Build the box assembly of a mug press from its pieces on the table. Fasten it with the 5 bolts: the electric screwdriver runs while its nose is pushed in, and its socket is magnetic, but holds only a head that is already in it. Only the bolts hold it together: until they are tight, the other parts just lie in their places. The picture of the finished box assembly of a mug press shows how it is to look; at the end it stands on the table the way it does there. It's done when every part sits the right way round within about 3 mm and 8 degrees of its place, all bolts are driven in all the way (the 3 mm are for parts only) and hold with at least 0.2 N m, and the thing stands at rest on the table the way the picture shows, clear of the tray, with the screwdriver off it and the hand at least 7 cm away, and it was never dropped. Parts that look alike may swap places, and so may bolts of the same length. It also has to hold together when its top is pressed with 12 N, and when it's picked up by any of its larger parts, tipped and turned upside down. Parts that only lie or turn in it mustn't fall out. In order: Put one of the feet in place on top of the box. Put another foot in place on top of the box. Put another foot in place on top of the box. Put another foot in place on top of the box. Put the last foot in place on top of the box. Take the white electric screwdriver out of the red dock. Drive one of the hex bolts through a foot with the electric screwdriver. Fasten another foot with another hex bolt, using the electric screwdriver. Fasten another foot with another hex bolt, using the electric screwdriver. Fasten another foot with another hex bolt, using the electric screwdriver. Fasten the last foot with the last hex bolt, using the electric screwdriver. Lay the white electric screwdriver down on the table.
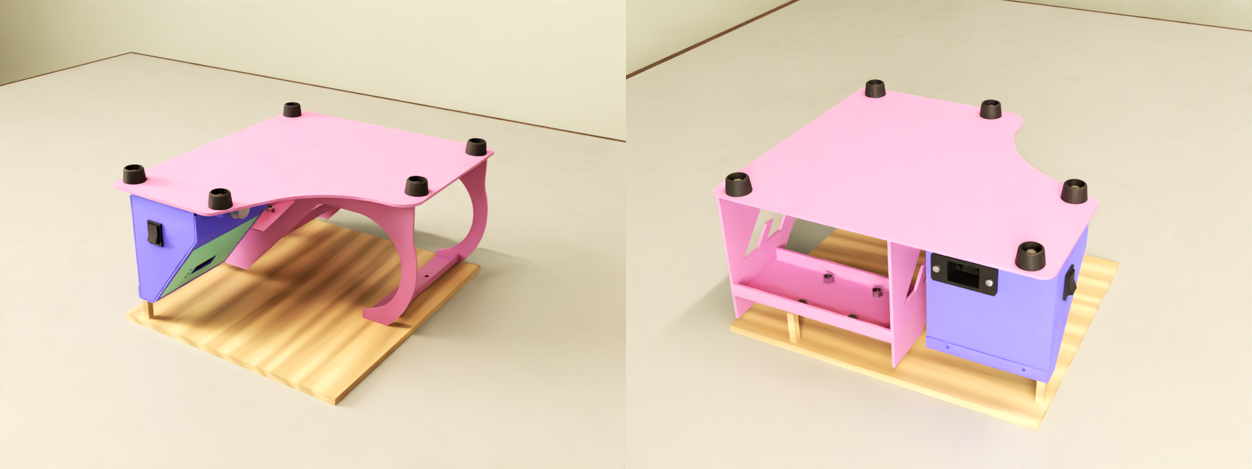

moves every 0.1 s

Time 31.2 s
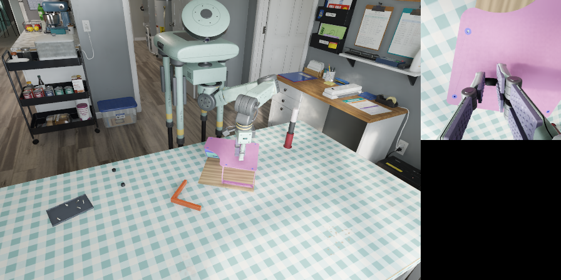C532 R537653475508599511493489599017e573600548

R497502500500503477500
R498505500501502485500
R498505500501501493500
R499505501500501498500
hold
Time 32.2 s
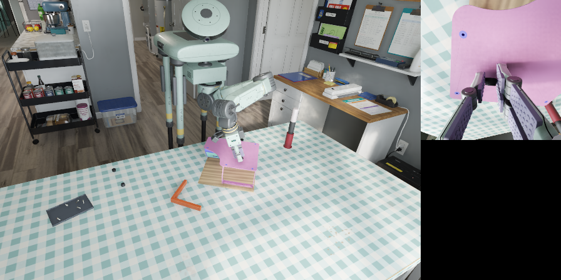C532 R536655475533594510494492599017e568597543

hold
hold
R500501501500500501500
R500498500499500504500
R501495500497500508500
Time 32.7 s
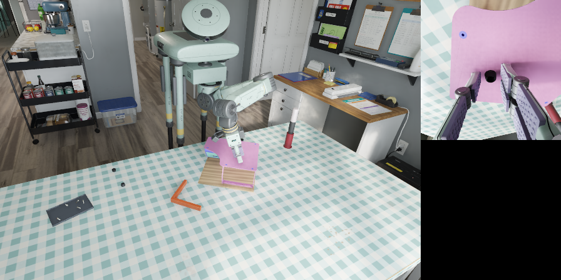C532 R536655475532594510494492599030e569598544

R502496500495499514500
R503499501493499520500
R503500500493499518500
R502500500495499512500
R500501500498500507500
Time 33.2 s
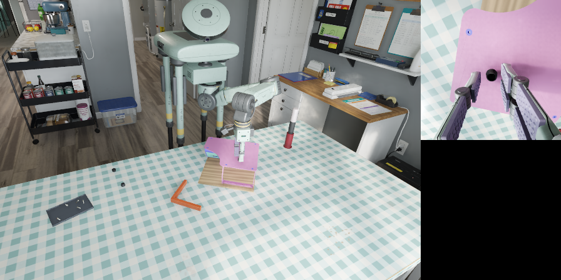C532 R537654475503600500494500600030e579605553

hold
hold
hold
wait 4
R501502500
R501504501
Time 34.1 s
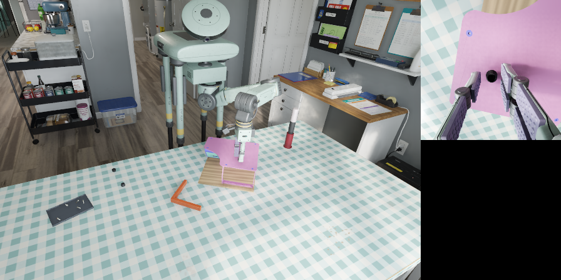C532 R537654475500600500494500600030e580606554

R501505501
R500504500
hold
hold
R500500500500500500481
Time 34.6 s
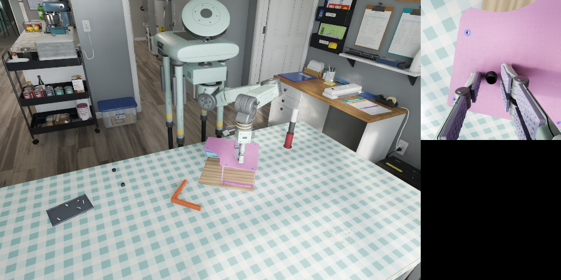C532 R537656476500600500494500600030e580607554

hold
hold
hold
hold
hold
R500500500500500500493
